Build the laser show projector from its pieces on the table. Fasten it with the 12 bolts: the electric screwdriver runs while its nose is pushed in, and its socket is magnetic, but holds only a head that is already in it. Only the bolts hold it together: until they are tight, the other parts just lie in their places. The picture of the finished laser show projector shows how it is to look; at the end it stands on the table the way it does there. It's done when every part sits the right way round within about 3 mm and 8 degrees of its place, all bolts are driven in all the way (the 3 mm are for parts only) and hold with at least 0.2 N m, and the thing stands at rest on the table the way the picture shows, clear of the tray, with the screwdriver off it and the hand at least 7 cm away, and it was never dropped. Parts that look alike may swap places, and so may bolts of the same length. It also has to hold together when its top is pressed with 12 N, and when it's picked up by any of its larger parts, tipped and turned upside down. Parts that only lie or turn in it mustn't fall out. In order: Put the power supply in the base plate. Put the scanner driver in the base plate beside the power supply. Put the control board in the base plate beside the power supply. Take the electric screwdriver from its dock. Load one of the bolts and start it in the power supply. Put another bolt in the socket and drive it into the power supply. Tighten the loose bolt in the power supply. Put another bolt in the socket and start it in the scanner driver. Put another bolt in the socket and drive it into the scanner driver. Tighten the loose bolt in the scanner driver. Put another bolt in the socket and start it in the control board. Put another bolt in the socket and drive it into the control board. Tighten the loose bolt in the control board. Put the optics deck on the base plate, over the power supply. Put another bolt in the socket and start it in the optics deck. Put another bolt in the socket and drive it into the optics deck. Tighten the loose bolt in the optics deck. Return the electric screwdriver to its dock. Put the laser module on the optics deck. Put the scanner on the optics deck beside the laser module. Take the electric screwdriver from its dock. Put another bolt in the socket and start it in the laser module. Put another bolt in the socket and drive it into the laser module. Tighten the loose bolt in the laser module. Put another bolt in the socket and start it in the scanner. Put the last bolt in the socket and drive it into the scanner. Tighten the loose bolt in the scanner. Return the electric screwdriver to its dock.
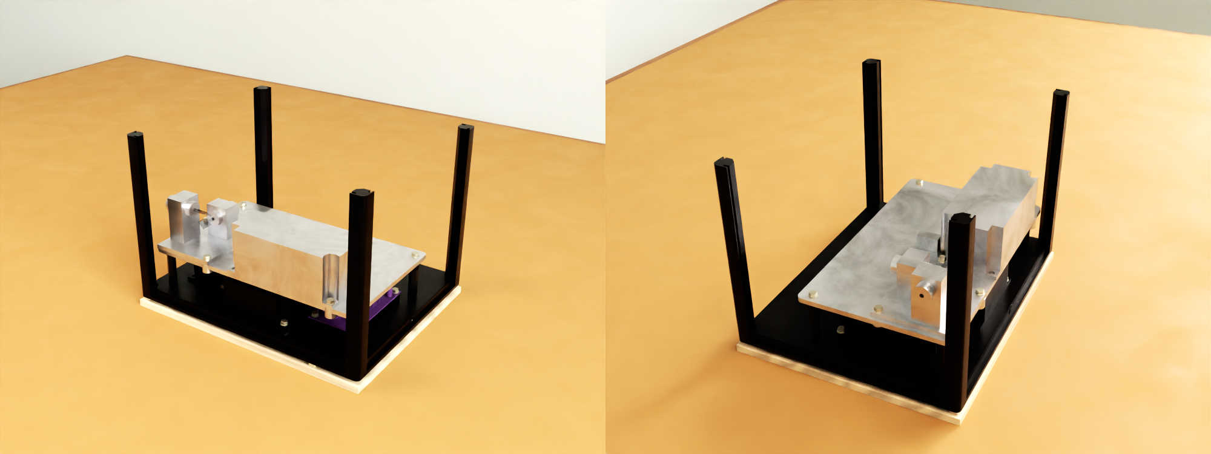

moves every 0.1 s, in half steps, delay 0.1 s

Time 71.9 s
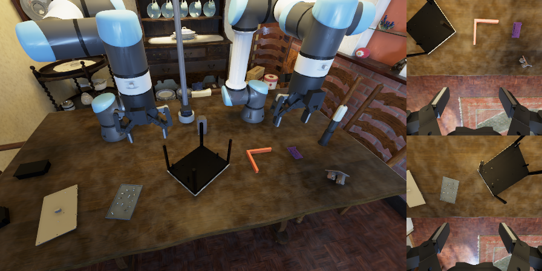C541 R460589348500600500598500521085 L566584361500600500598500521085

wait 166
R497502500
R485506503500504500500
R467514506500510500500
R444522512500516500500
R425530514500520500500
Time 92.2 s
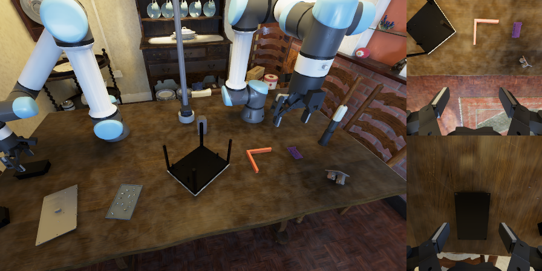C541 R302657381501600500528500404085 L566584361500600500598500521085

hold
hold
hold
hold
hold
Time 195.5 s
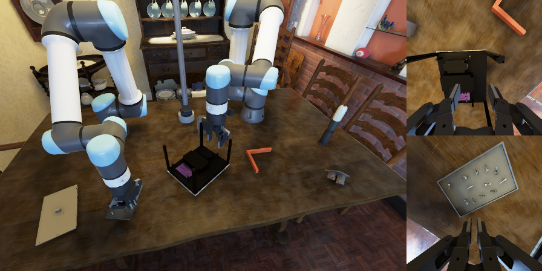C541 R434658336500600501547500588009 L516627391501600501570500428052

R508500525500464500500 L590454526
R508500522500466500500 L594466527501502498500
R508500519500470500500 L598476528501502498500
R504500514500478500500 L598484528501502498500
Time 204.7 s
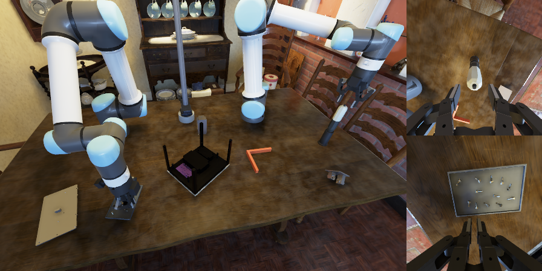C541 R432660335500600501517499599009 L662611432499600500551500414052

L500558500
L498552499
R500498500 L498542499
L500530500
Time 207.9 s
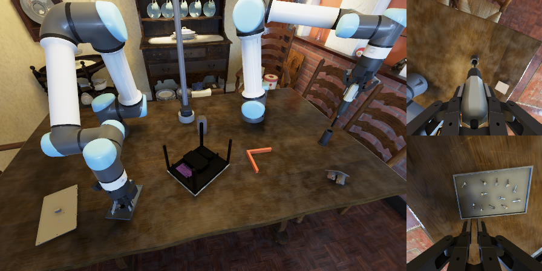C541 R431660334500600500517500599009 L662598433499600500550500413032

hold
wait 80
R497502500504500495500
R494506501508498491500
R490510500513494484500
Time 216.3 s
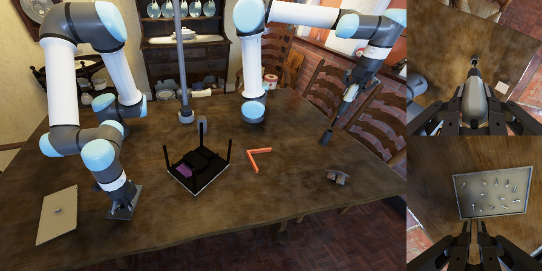C541 R430661334503600503516496599009 L662598433499600500550500413032

R486512499515492478500
R487514500515492478500
R489512501514494483500
R493510499509496489500
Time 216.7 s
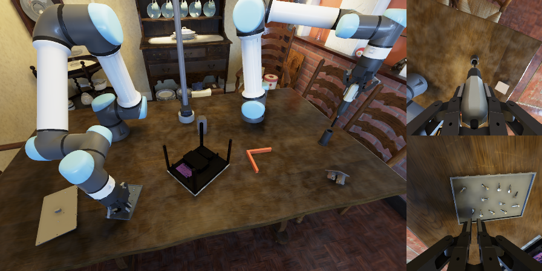C541 R428664334517598514510484598009 L662598433499600500550500413032

R497510500
R500508500501500498500
R500508500
R500506500
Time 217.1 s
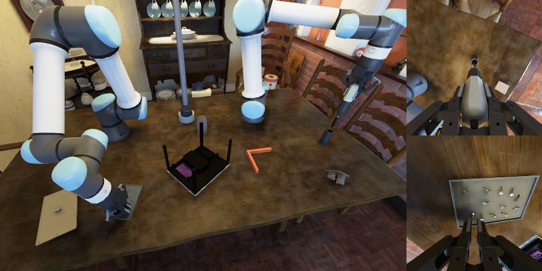C541 R427666334519597516509482598009 L662598433499600500550500413032

R500506500
hold
hold
R500500500500500500503
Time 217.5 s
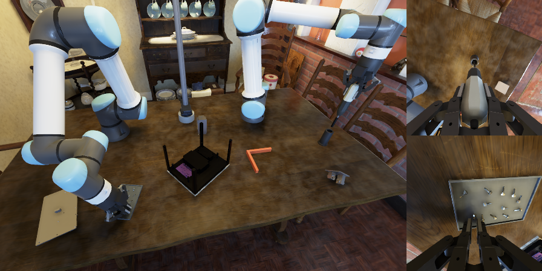C541 R427666334519597516509482598009 L662598433499600500550500413032

R500500500500500500503
R500500500500500500496
hold
R497500497
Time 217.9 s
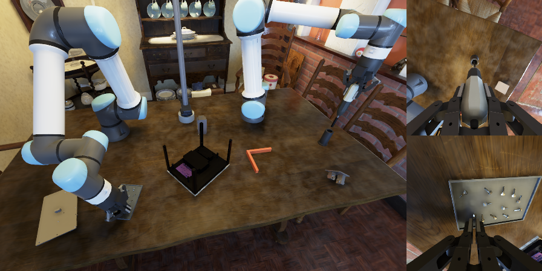C541 R427666334519597516509482598004 L662598433499600500550500413032

R495500496
R495500493
R495500493496500505500
R495502496490502510500
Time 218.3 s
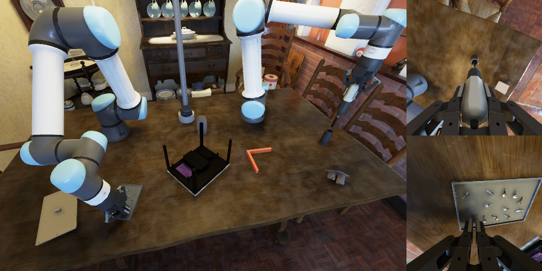C541 R426666332518597515509483598004 L662598433499600500550500413032

R500502500486502514500
R503504503483502517500
R503504503483502517500
R502504504486502514500
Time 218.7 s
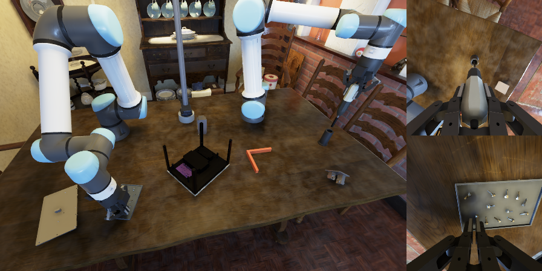C541 R427667332507600504512495599004 L662598433499600500550500413032

R502506501492500509500
R502508501
hold
hold
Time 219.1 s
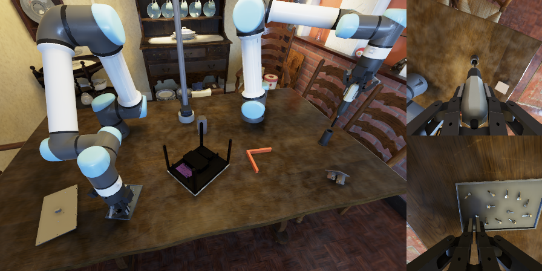C541 R427667332502600500512499599004 L662598433499600500550500413032

hold
hold
hold
hold
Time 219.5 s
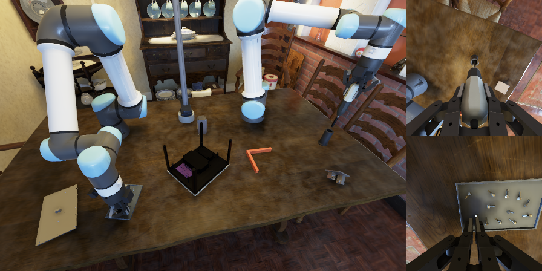C541 R427667332502600500512499599004 L662598433499600500550500413032

hold
R499502502500500500495
hold
R500502500
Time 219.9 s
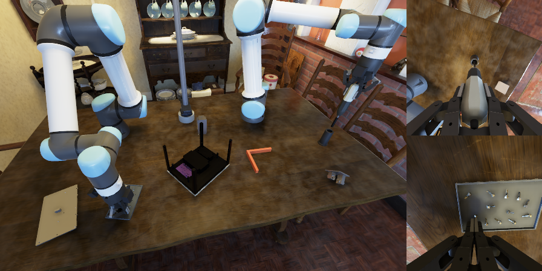C541 R427667333502600500511500599000 L662598433499600500550500413032

hold
R500498500
R502490501
R502480501
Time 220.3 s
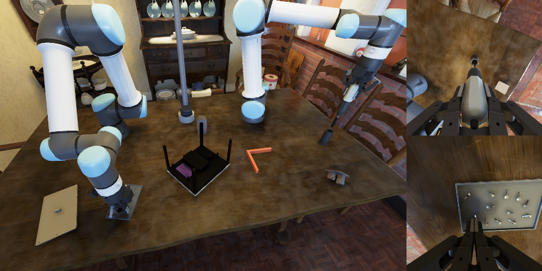C541 R427666333502600500512499599000 L662598433499600500550500413032

R500472500
R500464500
R500470500
R500486500
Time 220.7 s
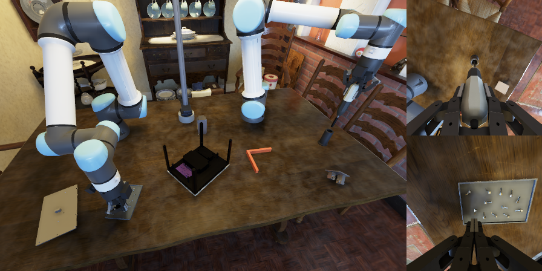C541 R427660333502600500512500599000 L662598433499600500550500413032

hold
hold
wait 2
R504502498
R508504499
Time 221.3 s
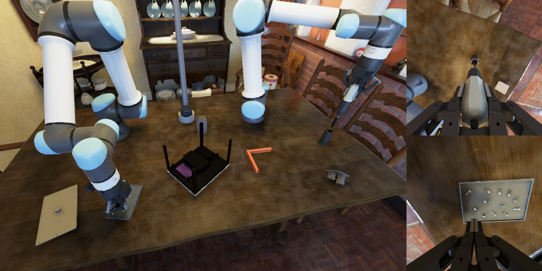C541 R427659333502600500512499599000 L662598433499600500550500413032

R511506499
R514504498500500503514
R514504498500500503510
R511502499500500503500
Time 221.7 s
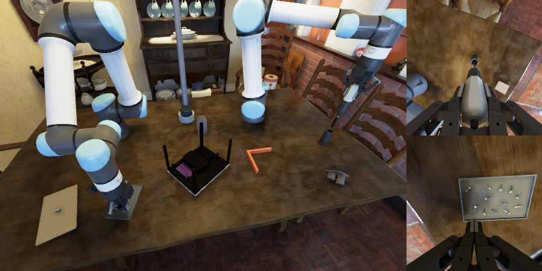C541 R429660332501600500512499599015 L662598433499600500550500413032

R506502499
hold
hold
hold
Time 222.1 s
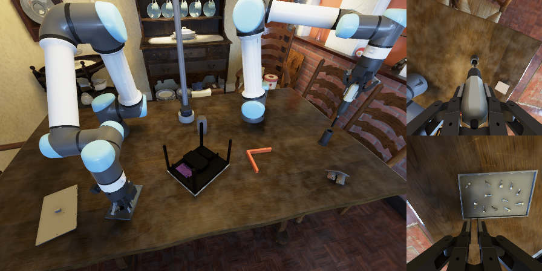C541 R430661332500600501512499599010 L662598433499600500550500413032

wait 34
R497502500504504498500
R493506499511508499500
R486512499517510498500
R480516502522512495500
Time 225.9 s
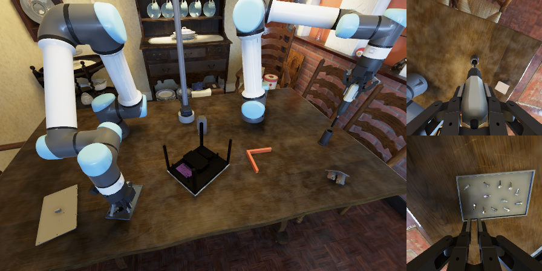C541 R429662332501600508516492598010 L662598433499600500550500413032

R485516503519512495500
R492514501513508497500
R497510500
R498510499502500501500
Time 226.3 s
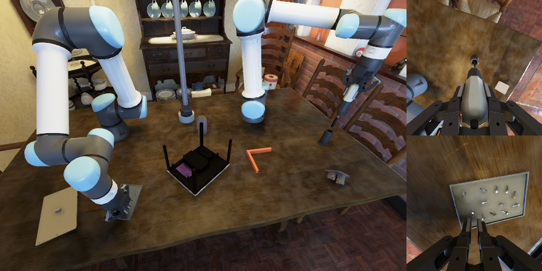C541 R427665333505598517522482596010 L662598433499600500550500413032

R500508500
R500506500
hold
hold
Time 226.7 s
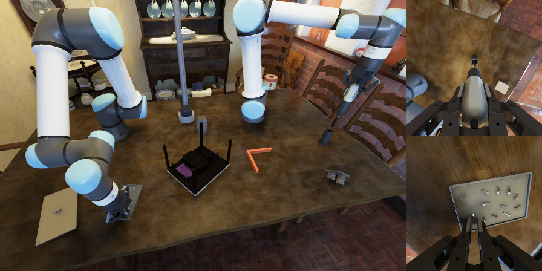C541 R427666333504598517522482596010 L662598433499600500550500413032

R500500500500500500503
R500500500500500500503
R500500500500500500494
hold
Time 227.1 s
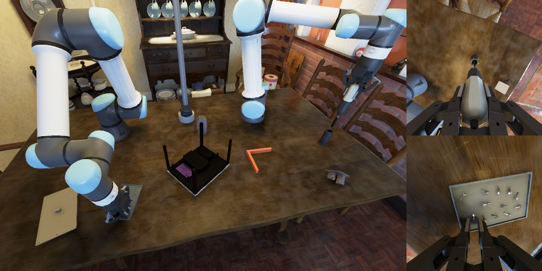C541 R427666333504598517522482596005 L662598433499600500550500413032

hold
R498500499
R497500497
R496502499496500499500
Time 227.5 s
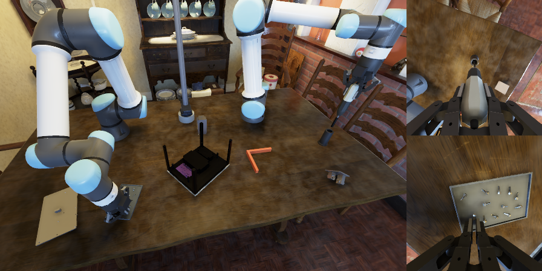C541 R426666332504598517522482596005 L662598433499600500550500413032

R496502499490500500500
R499500502483500502500
R500500503480500502500
R500502503482500501500
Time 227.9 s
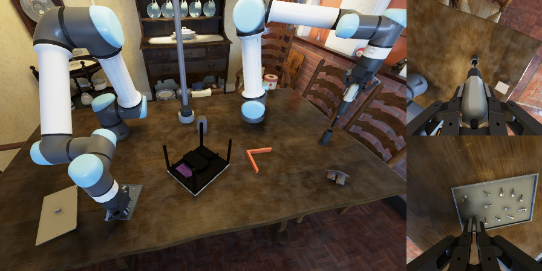C541 R426666332503600507522493597005 L662598433499600500550500413032

R499502502486502502500
R499502502492502501500
R500502500497500500500
hold
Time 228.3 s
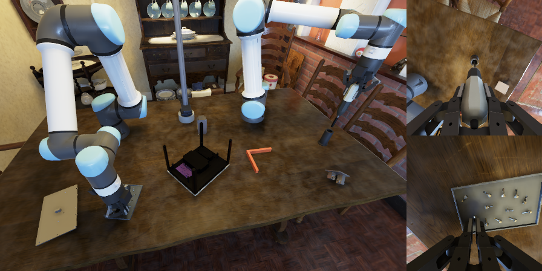C541 R426667333503600500523499597005 L662598433499600500550500413032

hold
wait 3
R500502500
hold
R500500500500500500495
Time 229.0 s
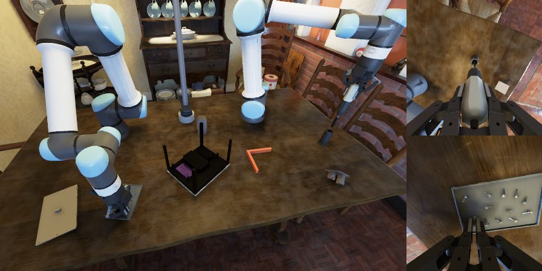C541 R426667333503600500522499597005 L662598433499600500550500413032

hold
hold
hold
hold
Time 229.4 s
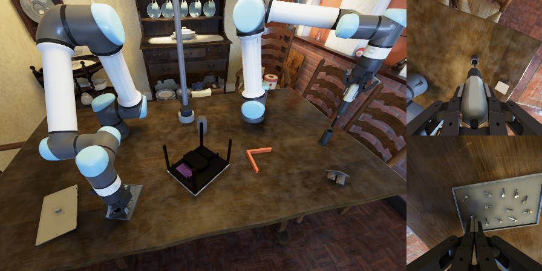C541 R426667333503600500522499597000 L662598433499600500550500413032

R500500500
hold
hold
hold
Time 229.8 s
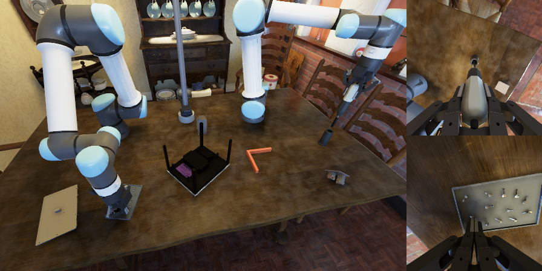C541 R426667333503600500522499597000 L662598433499600500550500413032

hold
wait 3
R500496503
R500486503
R500474500
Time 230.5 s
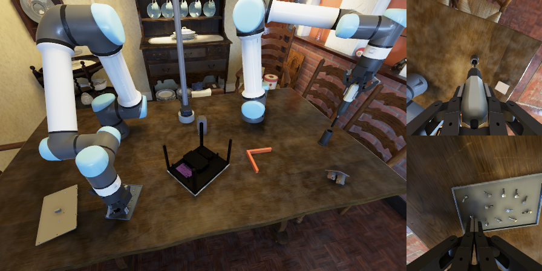C541 R426666333503600500522499597000 L662598433499600500550500413032

R501464498
R500468500
R500484500
hold
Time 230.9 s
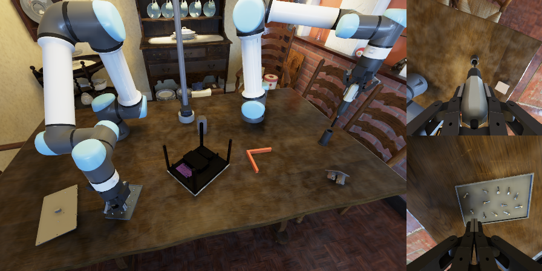C541 R426660333503600500522499597000 L662598433499600500550500413032

hold
hold
hold
R503500500
R507502498500500503500
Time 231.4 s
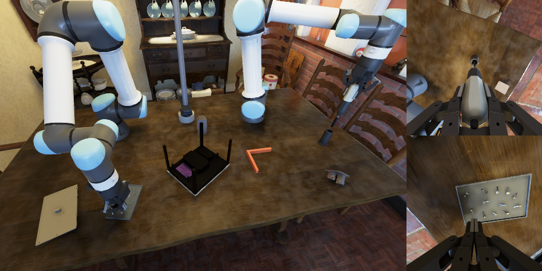C541 R426660333503600500522499597000 L662598433499600500550500413032

R513502497
R513502497500500503514
R513504497500500503510
R511504499
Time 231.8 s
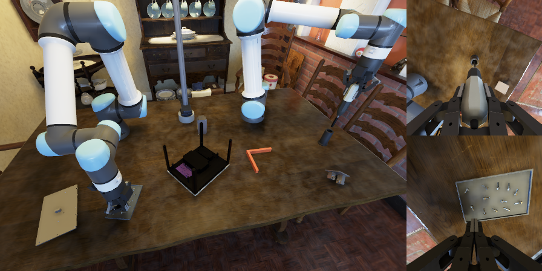C541 R429660332500600500522500597012 L662598433499600500550500413032

R507502498
hold
R500500500
hold
hold
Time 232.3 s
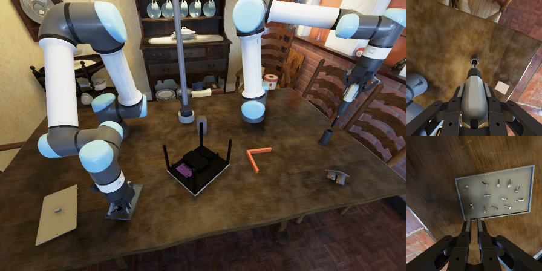C541 R429661332500600500522500597010 L662598433499600500550500413032

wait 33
R498500499500496500500
R497502500500488500500
R493506502500480500500
R490510502501472498500
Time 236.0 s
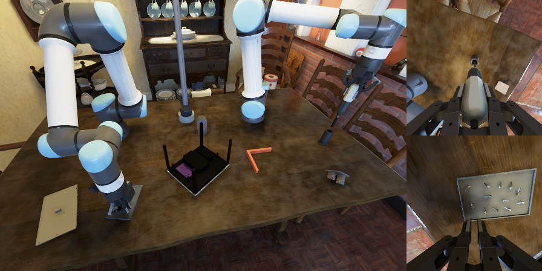C541 R429661332500600500514500599010 L662598433499600500550500413032

R489510501500466497500
R489510501500462497500
R490510502500468497500
R492512501501476498500
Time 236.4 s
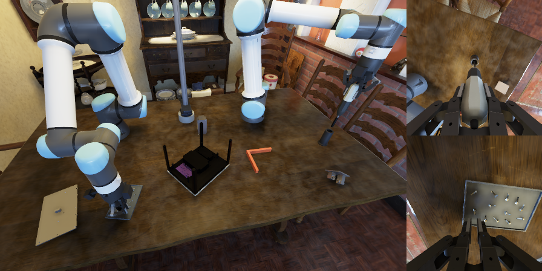C541 R426663332502600501488499599010 L662598433499600500550500413032

R494512501500484500500
R497512500
R500512500500498500500
R501508498
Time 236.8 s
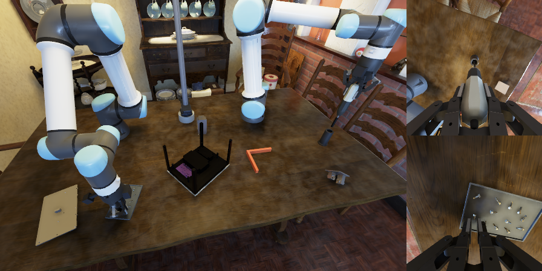C541 R426666332502600501481499598010 L662598433499600500550500413032

R502506501
R502506501
hold
hold
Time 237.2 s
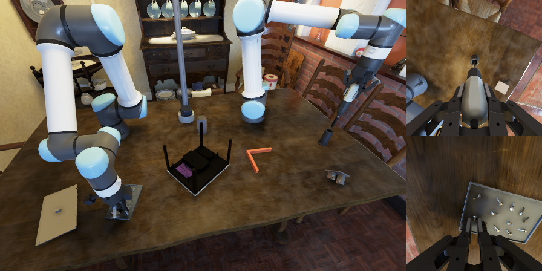C541 R426667332502600502481499598010 L662598433499600500550500413032

hold
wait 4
R500502500500500500490
hold
hold
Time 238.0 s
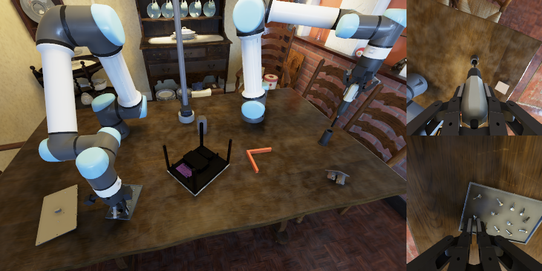C541 R426667332502600501481499598000 L662598433499600500550500413032

hold
R499504502
hold
R500500500
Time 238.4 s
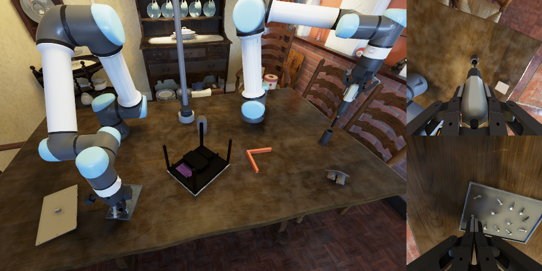C541 R426667332502600501481499598000 L662598433499600500550500413032

hold
hold
hold
hold
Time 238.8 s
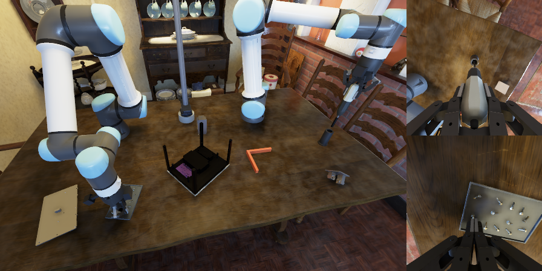C541 R426667332502600501481499598000 L662598433499600500550500413032

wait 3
R500490500498500499500
R500478500
R500468500
R499466502
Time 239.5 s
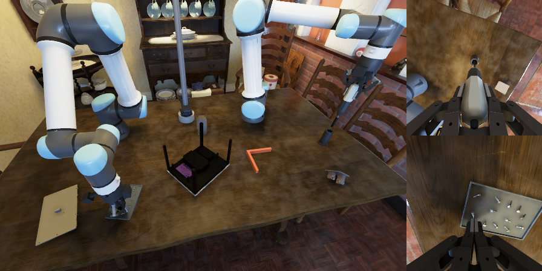C541 R426663333503600501481500598000 L662598433499600500550500413032

R498476499
R498492499
R500500500
hold
hold
